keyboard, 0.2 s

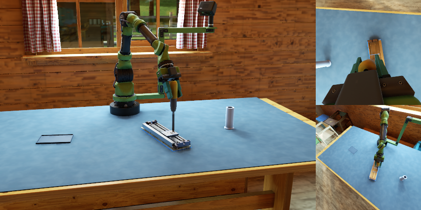R 73 367 1437, 27 85 -45, -87 1 -50, 39. Camera 570, 0 28 96, 100 0 0

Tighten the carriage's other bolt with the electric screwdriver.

> x10
